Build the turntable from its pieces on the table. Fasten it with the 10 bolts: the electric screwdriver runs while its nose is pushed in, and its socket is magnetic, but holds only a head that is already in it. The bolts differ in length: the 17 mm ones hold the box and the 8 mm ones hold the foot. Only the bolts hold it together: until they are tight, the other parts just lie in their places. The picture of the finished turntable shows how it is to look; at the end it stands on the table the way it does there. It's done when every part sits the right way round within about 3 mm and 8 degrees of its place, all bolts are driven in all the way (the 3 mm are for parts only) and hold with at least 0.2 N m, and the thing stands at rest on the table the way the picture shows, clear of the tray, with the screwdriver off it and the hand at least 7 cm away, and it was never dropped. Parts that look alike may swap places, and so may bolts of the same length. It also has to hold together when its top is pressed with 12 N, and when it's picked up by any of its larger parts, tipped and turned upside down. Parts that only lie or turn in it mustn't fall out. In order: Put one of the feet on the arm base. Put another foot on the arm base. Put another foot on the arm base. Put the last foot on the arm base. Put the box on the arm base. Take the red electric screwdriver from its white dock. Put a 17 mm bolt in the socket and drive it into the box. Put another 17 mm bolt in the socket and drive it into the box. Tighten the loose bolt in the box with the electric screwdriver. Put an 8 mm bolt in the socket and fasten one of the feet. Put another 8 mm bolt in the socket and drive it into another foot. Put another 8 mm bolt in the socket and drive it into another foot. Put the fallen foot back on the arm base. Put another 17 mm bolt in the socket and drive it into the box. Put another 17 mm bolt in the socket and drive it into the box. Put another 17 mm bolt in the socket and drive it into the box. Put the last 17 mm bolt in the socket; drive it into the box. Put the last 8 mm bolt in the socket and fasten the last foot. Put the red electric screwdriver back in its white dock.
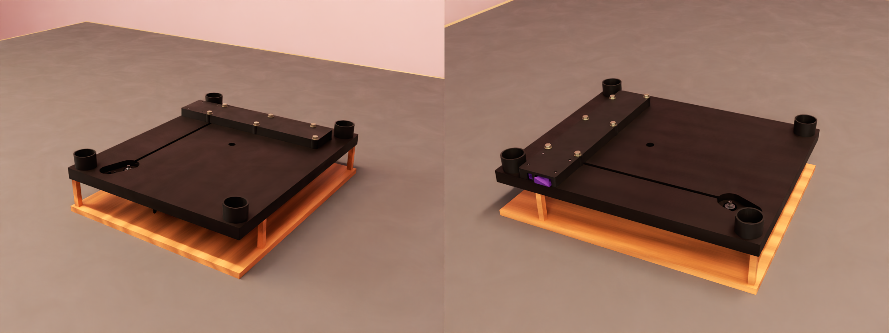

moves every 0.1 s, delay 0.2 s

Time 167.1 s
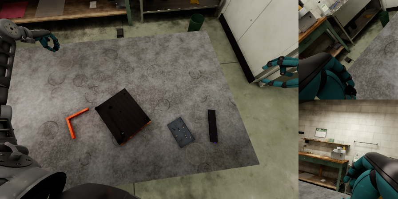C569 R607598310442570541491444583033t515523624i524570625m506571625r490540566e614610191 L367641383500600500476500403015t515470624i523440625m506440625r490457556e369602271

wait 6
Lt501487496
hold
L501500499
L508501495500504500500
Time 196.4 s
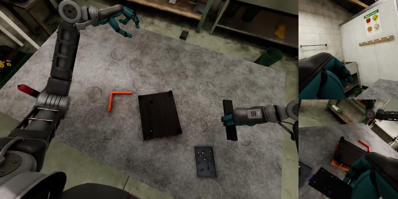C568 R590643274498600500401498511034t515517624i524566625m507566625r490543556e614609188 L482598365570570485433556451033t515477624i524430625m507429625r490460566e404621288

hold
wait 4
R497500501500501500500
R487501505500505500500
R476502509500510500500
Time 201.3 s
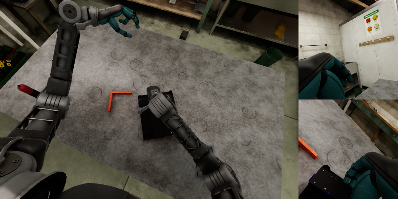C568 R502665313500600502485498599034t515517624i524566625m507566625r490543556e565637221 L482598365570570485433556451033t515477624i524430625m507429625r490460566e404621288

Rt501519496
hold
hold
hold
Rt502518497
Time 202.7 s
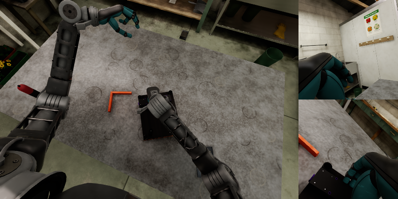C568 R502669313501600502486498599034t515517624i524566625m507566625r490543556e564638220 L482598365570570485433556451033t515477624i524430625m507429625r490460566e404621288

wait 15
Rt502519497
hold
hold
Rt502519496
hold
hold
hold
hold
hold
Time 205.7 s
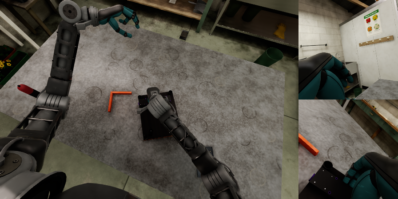C568 R502670314501600502487498599034t515517624i524566625m507566625r490543556e563638220 L482598365570570485433556451033t515477624i524430625m507429625r490460566e404621288

hold
R500500500
Rm499491497
hold
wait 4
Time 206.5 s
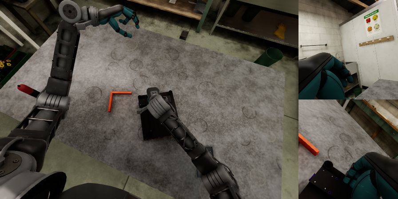C568 R502670314501600502487498599034t515517625i524566625m506566625r490543556e563638220 L482598365570570485433556451033t515477624i524430625m507429625r490460566e404621288

hold
hold
Rt501519497
hold
hold
hold
Rt501519496
hold
hold
hold
hold
Rt500519496
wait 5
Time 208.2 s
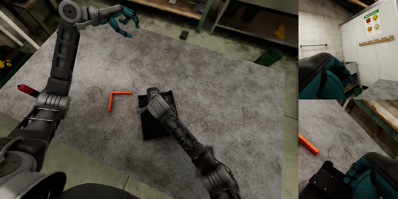C568 R502670314501600502487498599034t514517624i524566625m506566625r490543556e563638220 L482598365570570485433556451033t515477624i524430625m507429625r490460566e404621288

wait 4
Rt501515497i499493498m500493497
R501500500t500506499i500497499m500497499
Rt500499500i500501500m500501500
Rt500497500i500503500m500503500
Rt500496500i500505500m500505500
Rt500493500i500513500m500513500r500498504
Rt501498500i500511500m500511500r500499505
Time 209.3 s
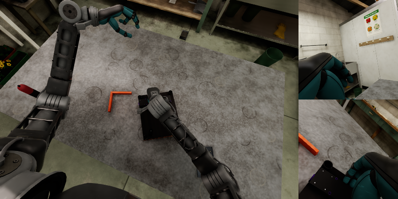C568 R502670314501600502487498599039t514515624i524568625m506569625r490543556e563638220 L482598365570570485433556451033t515477624i524430625m507429625r490460566e404621288

Rt501501500r500500506
R500499501r500499506
R499491501
R499482500r500499503
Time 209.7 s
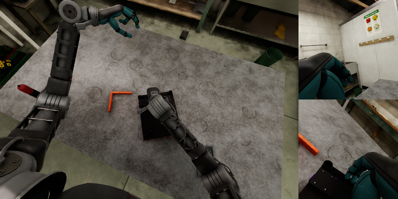C568 R502670314501600502487498599053t515512624i524580625m506580625r490542562e563638220 L482598365570570485433556451033t515477624i524430625m507429625r490460566e404621288

R499485500
Rr500500501
R500499500
hold
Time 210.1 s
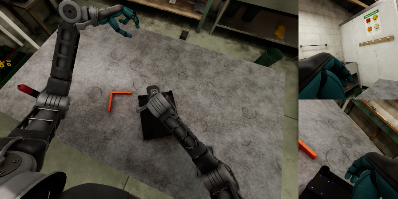C568 R502665314501600502487498599053t515513624i524580625m506580625r490540566e563637221 L482598365570570485433556451033t515477624i524430625m507429625r490460566e404621288

hold
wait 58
R500494500
R500481500
R500470500
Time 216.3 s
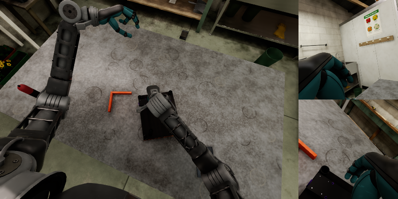C568 R502665314501600502487498599053t515513624i524580625m506580625r490540566e563637221 L482598365570570485433556451033t515477624i524430625m507429625r490460566e404621288

R500467500
R500473500
R500485500
hold
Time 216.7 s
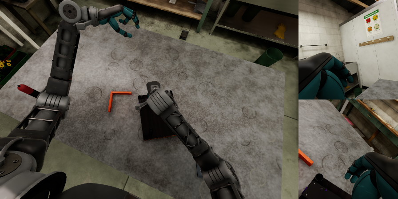C568 R502653314501600502487498599053t515513624i524580625m506581625r490540566e563635224 L482598365570570485433556451033t515477624i524430625m507429625r490460566e404621288

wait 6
Rt500499501i500502501m500498499
Rt500493501i498510501m499485493
Rt500484500i495518500m499471477
Rt500479498i494518499m500469460
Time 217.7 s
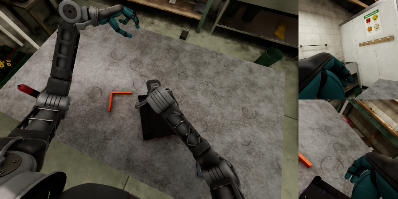C568 R502651314501600502487498599053t515513625i524581625m506580625r490540566e563635226 L482598365570570485433556451033t515477624i524430625m507429625r490460566e404621288

Rt500482498i494515498m500480460
Ri498507498m500493479
Ri498503499m501499491
Rm501500496
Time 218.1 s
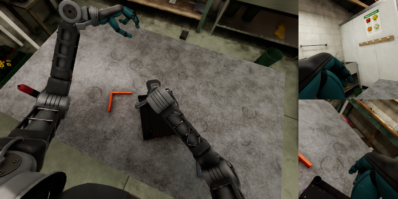C568 R502651314501600502487498599068t515491624i517603625m505545585r490540566e563635226 L482598365570570485433556451033t515477624i524430625m507429625r490460566e404621288

hold
hold
hold
hold
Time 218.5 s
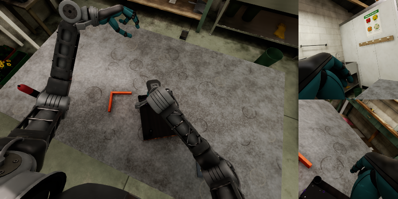C568 R502651314501600502487498599072t515488623i516606624m506544575r490540566e563635226 L482598365570570485433556451033t515477624i524430625m507429625r490460566e404621288

Lt500502500i500497501m500499500
Lt500512502i499486503m500491502r500502510
Lt500524501i498474501m499480502r499495533
Lt501529499i497473498m498476502r497464552
Lt501523497i498481496m498476499r498437542
Li499490497m498483498r499441519
Lr500474503
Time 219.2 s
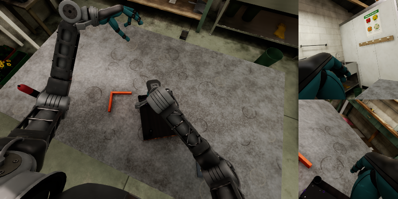C568 R502651314501600502487498599072t515488623i516606624m506544575r490540566e563635226 L482598365570570485433556451077t515500626i522404627m506411628r489453603e404621288

Lr500489498
hold
hold
Lr500498500
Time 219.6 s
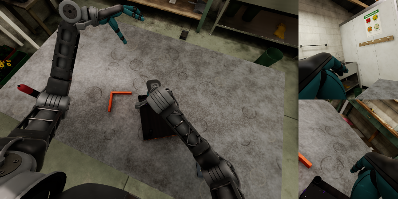C568 R502651314501600502487498599072t515488623i516606624m506544575r490540566e563635226 L482598365570570485433556451096t515512623i521396625m504394626r488398623e404621288

hold
R500493501t500506502i500498501
R500478501t500510503i500493502m500500498r500500499
R500473502t500513503i500490503m500500497r500500497
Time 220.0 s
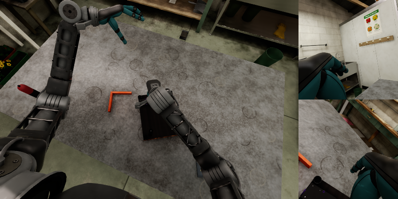C568 R502651314501600502487498599072t515488623i516606624m506544575r490540566e563635226 L482598365570570485433556451096t516512623i521396625m504394626r488393622e404621288

R501484502t500498500i500501500m499500500r500500501
R500496500m500500502r500500501
R500500499m500500502r500500502
hold
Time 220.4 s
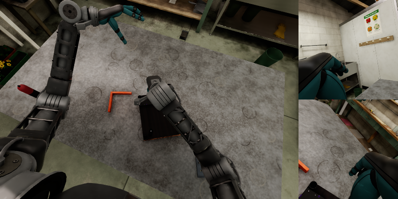C568 R502643314501600502487498599061t515496625i516599626m506544573r490540565e562633229 L482598365570570485433556451096t516512623i521396625m504394626r488393622e404621288

Rt500499500
hold
hold
B500500501
B500500506
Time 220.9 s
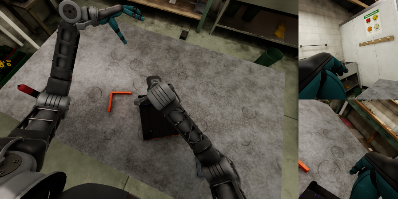C568 R502643314501600502487498599067t515490624i516601625m506544574r490540566e562633229 L482598365570570485433556451096t516512623i521396625m504394626r488393622e404621288

B500500515
B500500525
B500500534
B500500542
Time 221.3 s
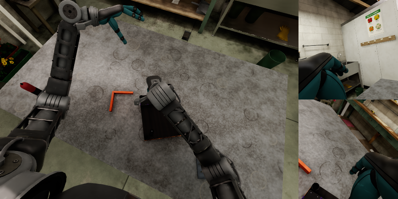C568 R501643314501600502486498599067t515491624i516601625m506544574r490540566e562633229 L480598365570570486434556450096t516512623i521396625m504394626r488393622e404621288

B500500550
B500500558
B500500565
B500500570
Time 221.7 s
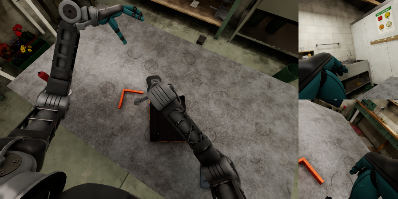C569 R499644314501600502484498599067t515491624i516601625m506544574r490540566e562633229 L477599364570570487435556449096t516512623i521396625m504394626r488393622e403622287

B500500574
B500500578
B500500580
B500500582
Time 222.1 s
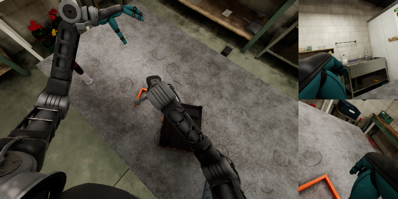C569 R500643321501600502485498599067t515491624i516601625m506544574r490540566e563633235 L479599371570570487434556449096t516512623i521396625m504394626r488393622e405622296

B500500582
B500500581
B500500579
B500500576
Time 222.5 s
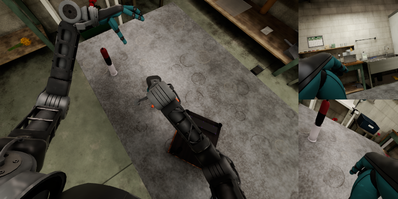C569 R498640318501600502484498599067t515491624i516601625m506544574r490540566e562630232 L476596368570570488435556449096t516512623i521396625m504394626r488393622e404618291

B500500571
B500500566
B500500560
B500500553
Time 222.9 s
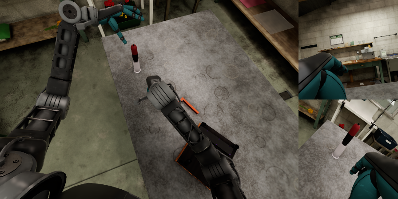C569 R498640317501600502485498599067t515491624i516601625m506544574r490540566e562630231 L477596367570570487435556449096t516512623i521396625m504394626r488393622e403619290

B500500545
B500500537
B500500528
B500500518
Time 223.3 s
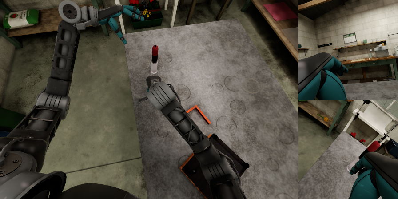C568 R501644317501600502486498599067t515491624i516601625m506544574r490540566e563633232 L480599367570570486434556450096t516512623i521396625m504394626r488393622e404622291

B500500509
hold
hold
hold
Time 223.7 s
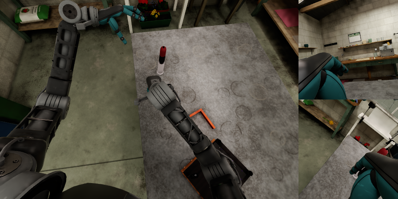C569 R504640315501600502487498599067t515491624i516601625m506544574r490540566e565630230 L484596366570570485434556450096t516512623i521396625m504394626r488393622e406618289

hold
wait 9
R502499500 L500501500t500498500i500501500m500502499r500503500
R510495500501500502500 L500505501496498499500
R520490499503499504500 L500510503492496498500i500499500m500501500r500501500
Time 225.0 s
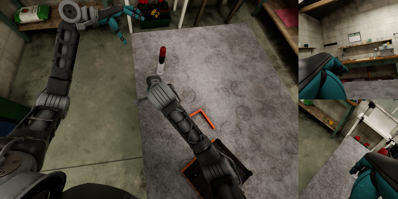C569 R504640315501600502487498599067t515491624i516601625m506544574r490540566e565630230 L484596366570570485433556451096t516512623i521396625m504394626r488393622e406618289

R533485498504498505500e536494489 L500515505487495497500
R542482497505498506500e544491485 L500518505484493496500t499501500
R547481499506499507500 L501520506484492495500i500497499
R546483498506498508500 L500523506484492495500t500501500m500499500r500499500
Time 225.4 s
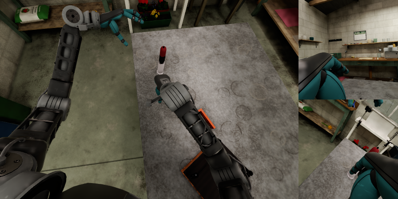C569 R514635315495600507485493599067t515491624i516601625m506544574r490540566e573629227 L484600367573565480439550439096t516510623i521398625m504395625r488395622e407620288

R545483497505498508500 L499524506484493494500
R546482498505498508500 L500523506484493493500t500501500i500498499
R547482498506498507500 L501522506484492492500
R546483498506498507500 L501523505485492492500i500497499m500499500r500499500
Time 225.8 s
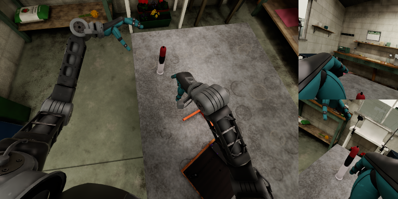C569 R534627315483597515484483597067t515491624i516601625m506544574r490540566e588627217 L484610370581553474450538422096t515511623i521397625m504395625r488394622e407624284

R545484498506498507500 L500524506485492491500
R545484498506499508500 L500524507485492491500
R544483497506499508500 L501523506486493490500
R543483497505498507500 L501524505487493489500
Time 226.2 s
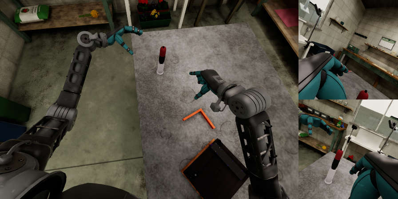C569 R553620314472593523483472595067t515491624i516601625m506544574r490540566e598625207 L485619372590536474464524410096t515512623i521395624m504394625r488393622e410629279

R544482498505498507500 L501524505488492488500
R545482498506498507500 L502524505488492488500
R544483498506498507500 L508525504488492488500
R543483499506498508500 L517526502490493489500
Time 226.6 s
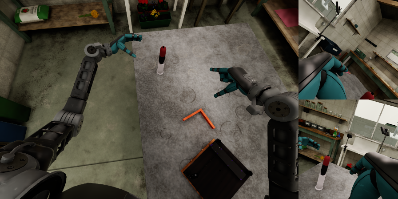C569 R571612313462588529485463592067t515491624i516601625m506544574r490540566e604621199 L485628375597515479477510403096t515512623i521394624m504394625r488393622e415633274

R543482499506498508500 L531523499494496493500
R543480499506498507500 L540518497497498497500
R543480499505499507500 L538512496
R542481499505499507500 L528508496e510501500
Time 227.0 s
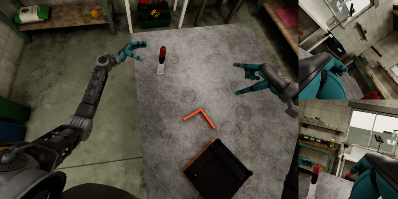C569 R590604313451580536487453587067t515491624i516601625m506544574r490540566e607619196 L495638375599500486486501401096t515512623i521394624m504394625r488393622e424638270

R535486498505498506500 L514505497
R526491499504499504500 L504502499
R514496499502500502500 L500500500
R505499499
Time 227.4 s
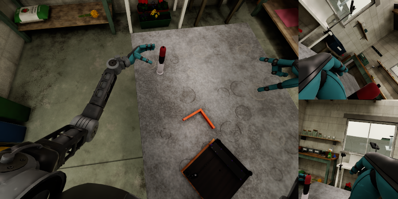C569 R606596312443572540489445583067t515491624i516601625m506544574r490540566e608616199 L505641374599500486486500401096t515512623i521394624m504394625r488393622e430638270

hold
hold
R500500501
hold
R500500500
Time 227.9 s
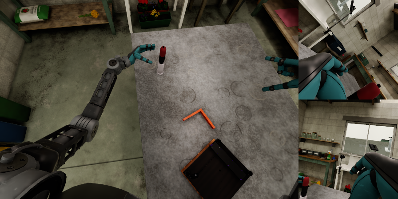C569 R608596312442571541490444582067t515491624i516601625m506544574r490540566e609616200 L505641374599500486486500401096t515512623i521394624m504394625r488393622e430638270

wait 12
L506500499e499499502
L516500498e499498504
L527501497e504498505
L535502496e508497506
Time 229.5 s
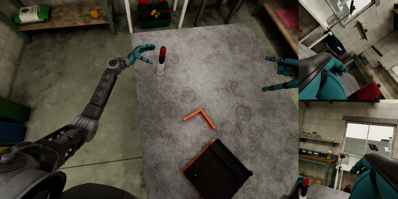C569 R608596312442571541490444582067t515491624i516601625m506544574r490540566e609616200 L506641374599500486486500401096t515512623i521394624m504394625r488393622e430638270

L538503494e508496507
L535503494e507496508
L530501495
L525500496500500500500
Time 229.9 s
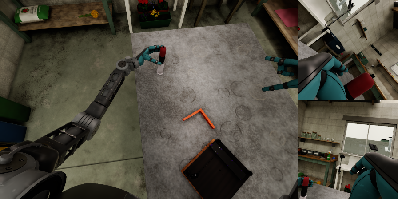C569 R608596312442571541490444582067t515491624i516601625m506544574r490540566e609616200 L520642372599500486486500401096t515512623i521394624m504394625r488393622e432637273

L521498497
L515499498
L508499499
hold
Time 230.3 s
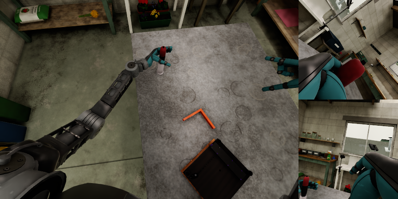C569 R608596312442571541490444583067t515491624i516601625m506544574r490540566e609616200 L531641370599500486486500401096t515512623i521394624m504394625r488393622e437636274

hold
hold
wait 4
Lt501499500i500504501
Lt505486504i500529502m500513501r500506501
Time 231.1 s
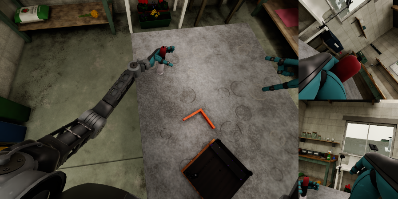C569 R608596312442571541490444582067t515491624i516601625m506544574r490540566e609616200 L533641370599500486486500401096t515512623i521394624m504394625r488393622e438636274

Lt513463502i500559483m501549486r500536498
Lt514442490i499559452m501562460r502565473
Lt513440477i498528440m501545441r503558446
Lt506461478r503529446
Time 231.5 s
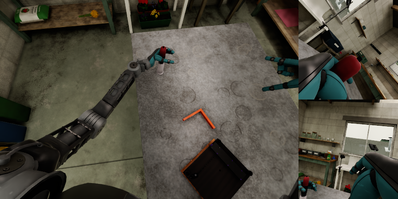C569 R608596312442571541490444582067t515491624i516601625m506544574r490540566e609616200 L533641370599500486486500401034t524486627i522445617m504430619r487419622e438636274

Lt503482487i501495483m500503483
Lt501495496i501494489m501499490r500499485
Lt501494495i501493489m501499489r500498486
L496501501i501492488m501498488r500497485
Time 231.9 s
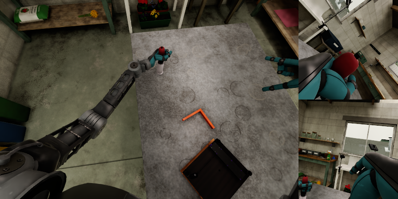C569 R608595312442571541490444582067t515491624i516601625m506544574r490540566e608616200 L534641370599499486486500401000t534441607i520463574m505462575r490465572e439636274

Lt499497498i501491487m500497487r500496484
Lt500497498i501491487m500496487r499495485
Lt500497498i502490486m501495486r499494484
Li502489486m501495485r499493483
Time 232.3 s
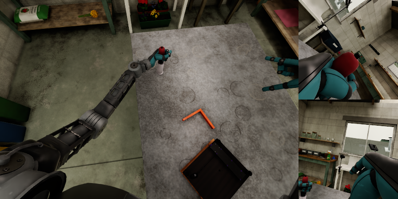C569 R608595312442571541490444582067t515491624i516601625m506544574r490540566e608616200 L534641370599498486486501401000t534439605i520464572m505464573r491467570e440636274

Lm501494485
Lm501493485r500492483
Li501489486m501493484
Lr500492483
